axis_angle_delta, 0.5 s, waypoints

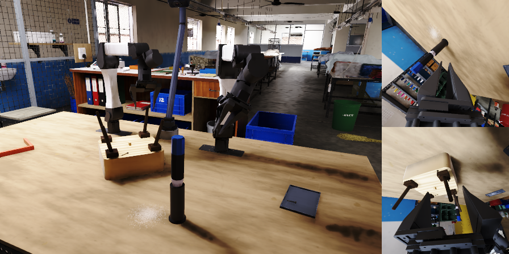R 178 -22 954, 41 26 -87, -62 78 -5, 74. L 406 385 973, 56 -25 -79, -32 82 -48, 16. Camera 1135 604 1220, -88 -37 -30, -39 92 2

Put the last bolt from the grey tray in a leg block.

left position: -3.3 14.1 -4.9; rotation: -0.06 0.59 0.81 32.8; gripper: 1.5
